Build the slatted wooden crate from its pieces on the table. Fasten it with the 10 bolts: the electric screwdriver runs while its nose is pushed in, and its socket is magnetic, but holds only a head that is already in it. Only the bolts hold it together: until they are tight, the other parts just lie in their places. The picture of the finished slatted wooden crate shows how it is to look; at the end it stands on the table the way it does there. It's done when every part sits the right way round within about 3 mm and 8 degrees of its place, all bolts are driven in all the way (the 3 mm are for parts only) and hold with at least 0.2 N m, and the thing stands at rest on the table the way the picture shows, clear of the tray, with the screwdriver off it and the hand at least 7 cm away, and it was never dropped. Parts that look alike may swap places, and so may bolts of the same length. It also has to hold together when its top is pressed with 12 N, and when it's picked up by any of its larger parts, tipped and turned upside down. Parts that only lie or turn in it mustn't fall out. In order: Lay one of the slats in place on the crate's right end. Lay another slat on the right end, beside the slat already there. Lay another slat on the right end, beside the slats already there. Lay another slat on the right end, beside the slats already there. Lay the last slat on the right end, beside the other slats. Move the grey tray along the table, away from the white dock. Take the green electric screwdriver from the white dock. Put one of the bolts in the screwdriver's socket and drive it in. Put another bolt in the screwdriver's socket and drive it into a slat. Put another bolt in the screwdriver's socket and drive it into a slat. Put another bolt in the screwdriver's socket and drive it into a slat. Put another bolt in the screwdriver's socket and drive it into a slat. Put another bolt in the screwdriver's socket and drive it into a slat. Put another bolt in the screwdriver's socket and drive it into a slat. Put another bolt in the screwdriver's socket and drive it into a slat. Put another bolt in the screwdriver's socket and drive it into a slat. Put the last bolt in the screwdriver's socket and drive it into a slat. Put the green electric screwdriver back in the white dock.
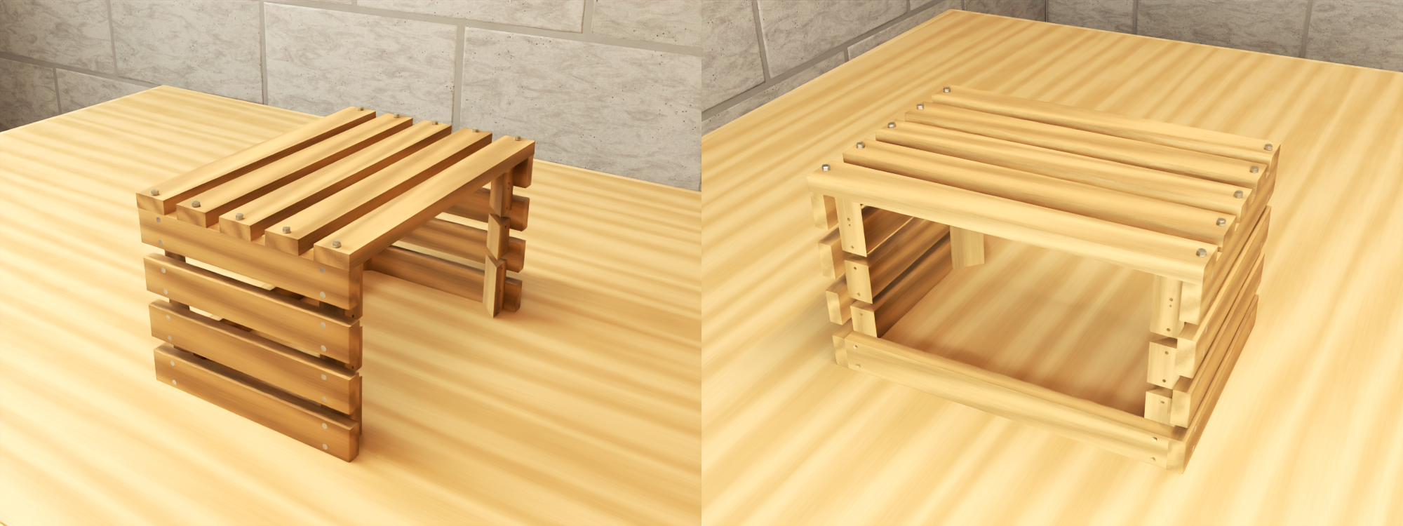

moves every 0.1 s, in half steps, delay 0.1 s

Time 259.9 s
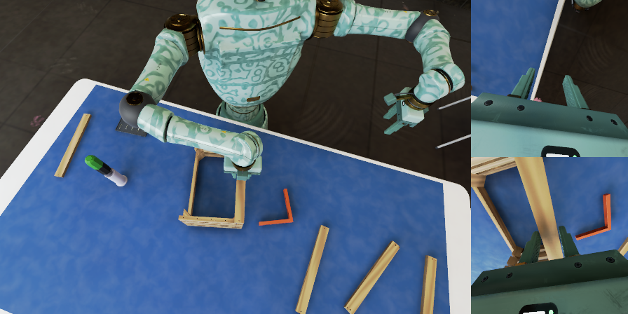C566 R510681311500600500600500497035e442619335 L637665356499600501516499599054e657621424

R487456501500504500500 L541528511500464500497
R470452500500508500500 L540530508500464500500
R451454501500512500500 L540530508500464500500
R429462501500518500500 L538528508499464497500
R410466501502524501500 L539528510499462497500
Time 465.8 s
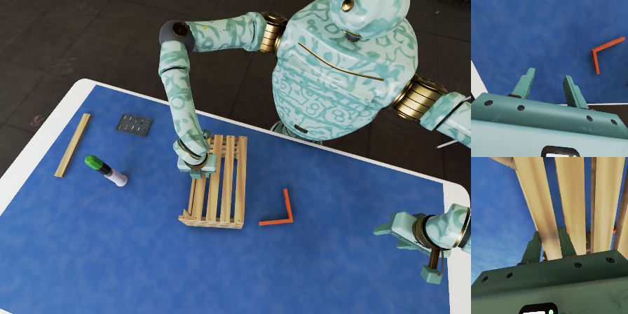C566 R476682312500600501600500496030e465604381 L608656260498600499414499551053e676608289

hold
hold
R499504502
hold
hold
hold
hold
hold
hold
hold
hold
hold
hold
R500502500
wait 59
R500500500
R500498500
R500498500500500500500
hold
R499500502
R499502502
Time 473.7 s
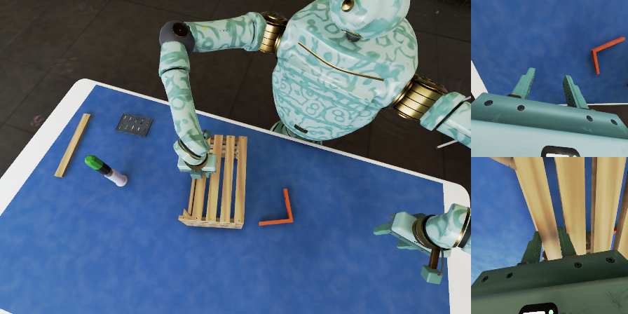C566 R476683312500600501600500497030e465605381 L608656260498600499414499551053e676608289

hold
R500502500
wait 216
R500502500500500500514
R500502500500500500505
hold
hold
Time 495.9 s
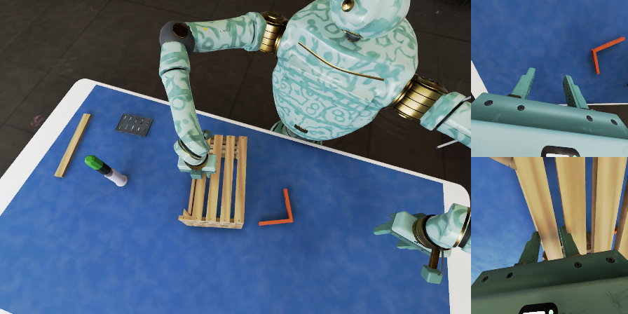C566 R476683312500600501600500497035e465605381 L608656260498600499414499551053e676608289

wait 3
R501496503
R501492503
R500484500
R500474500
R499464504500496500500
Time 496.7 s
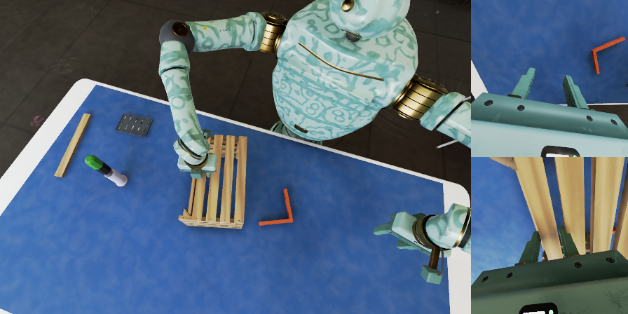C566 R476681312500600501600500497035e465603381 L608656260498600499414499551053e676608289

R497460509500492500505
R490464515500486500500
R485474524500478500500
R477488532500470500500
R473498537500466500500
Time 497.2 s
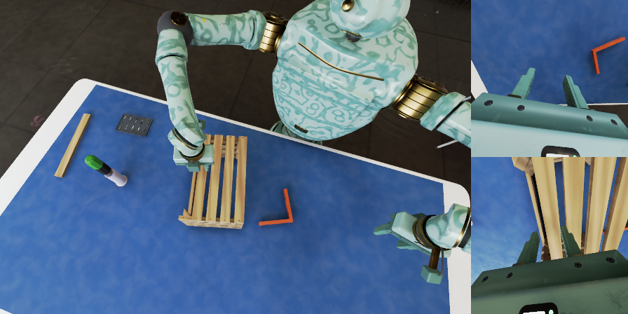C566 R474673315500600501600500507040e464601386 L608656260498600500414499551053e676608289

R473502539502464501500
R473500539502462501506
R473500539500462500500
R473502539500462500503
R473502539500462500500
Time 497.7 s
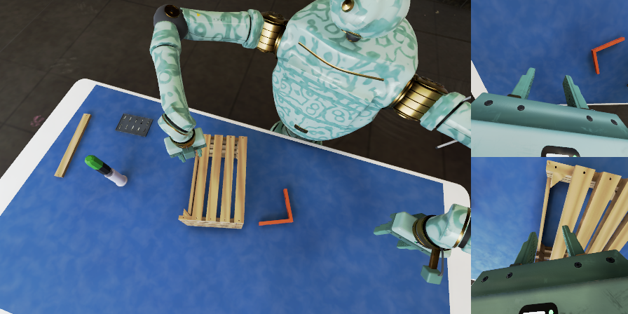C566 R467672326500600500590500544046e458605399 L608656260498600500414499551053e676608289

R472502541502462501500
R470502540502462501500
R471502538500462500504
R473500539500462500500
R473500539499464502500
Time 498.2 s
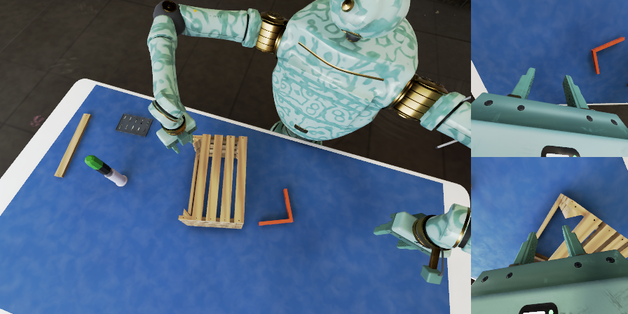C566 R460673336499600500569500573049e455610411 L608656260498600500414499551053e676608289

R473504539501464503500
R473506539502462501503
R471512538500462500500
R473520539500464500500
R472524541500462500500
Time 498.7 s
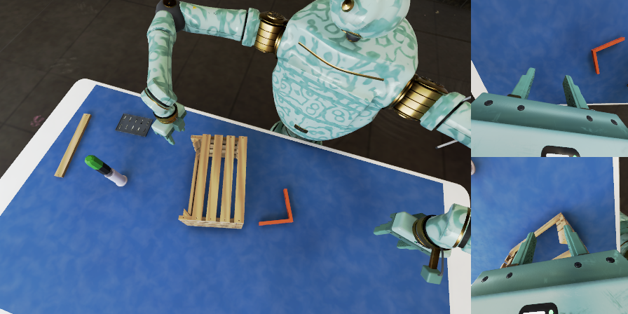C566 R453675347499600500539500592052e454615421 L608656260498600500414499551053e676608289

R471526538500462500504
R471528538500462500500
R473528539500462500500
R473528539500462500500
R473530539500464500500
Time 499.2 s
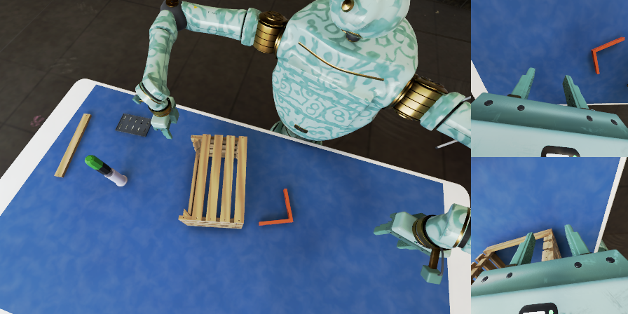C566 R446683358500600500505500600056e455621431 L608656260498600499414499551053e676608289

R473530539499464502500
R473528539499462502504
R473528539502462501500
R471528538500462500497
R471528538500462500500
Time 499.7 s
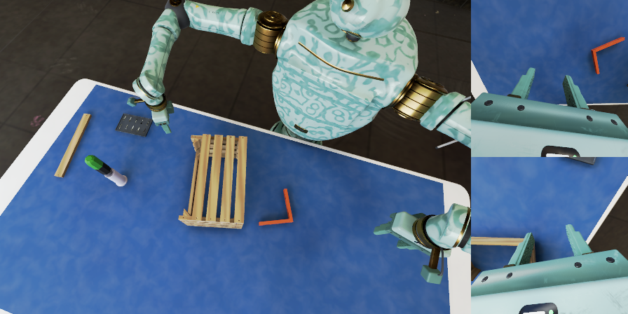C566 R439691368500600500470500595060e456624438 L608656260498600499414499551053e676608289

R471528538499462502500
R472530541499462502500
R473528539500462500500
R473528539500462500500
R473528539500464500500
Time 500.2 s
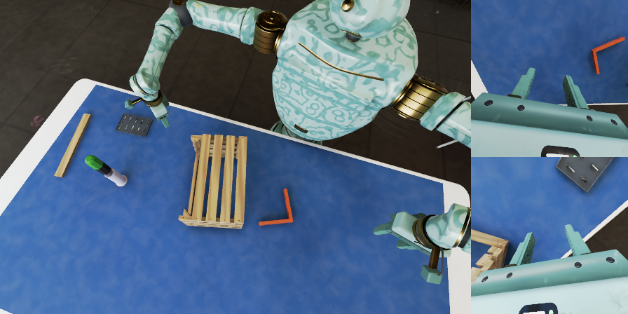C566 R431699379500600499438500579057e458626444 L608656260498600499414499551053e676608289

R476526536500466500500
R480522531500470500500
R485514522499478502500
R491508514499488502500
R495504507500494500500
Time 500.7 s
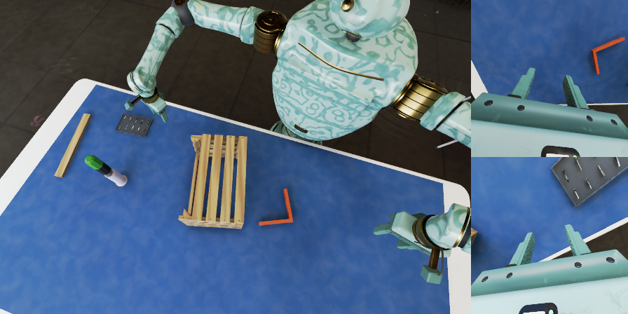C566 R426705388500600499420501560057e459627446 L608656260498600499414499551053e676608289

hold
hold
hold
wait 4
B500496502
B499491505
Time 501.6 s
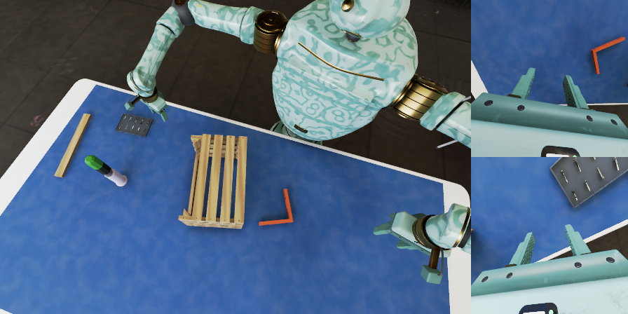C566 R425705388500600499419501558057e458627446 L608656260498600500414499551053e676608289

B498486508
R499500502 B498482510
B497477512
B496472514
B496468517
